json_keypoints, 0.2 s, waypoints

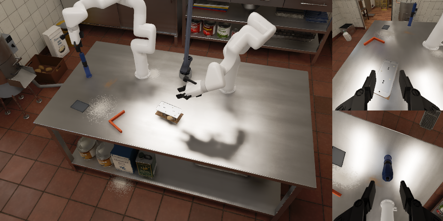R 182 -739 1038, 1 -2 -100, -96 -29 -1, 52. L 392 63 973, 10 -88 -47, -99 -11 0, 50. Camera 1519 353 2156, -62 -22 -76, -28 96 -4
{"right": {"points": [180.8, -736.1, 1158.1, 217.0, -728.4, 1038.4, 148.0, -749.6, 1037.9]}, "left": {"points": [380.3, 168.8, 1029.0, 357.4, 59.4, 973.1, 426.5, 67.0, 973.3]}}

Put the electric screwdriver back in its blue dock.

{"done": true}
